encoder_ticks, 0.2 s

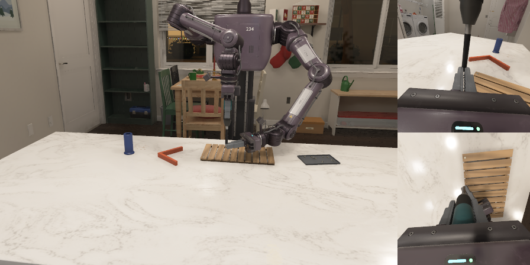R joints 104 10 -117 80 -69 18 70, 529 -36 972, 0 0 -100, -100 0 0, 33. L joints 50 28 -114 67 39 23 -111, 525 -28 837, 42 -90 -10, -91 -42 0, 2. Torso joints 782. Base. Camera 1741 43 1273, -94 -15 -30, -16 99 0
3235,2162,722,2955,1265,2248,2843,33,2622,2372,745,2813,2493,2315,785,2,782,0,0,2048

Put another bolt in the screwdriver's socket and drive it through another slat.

3235,2163,723,2956,1265,2249,2843,0,2621,2371,745,2815,2492,2314,784,16,782,0,0,2048
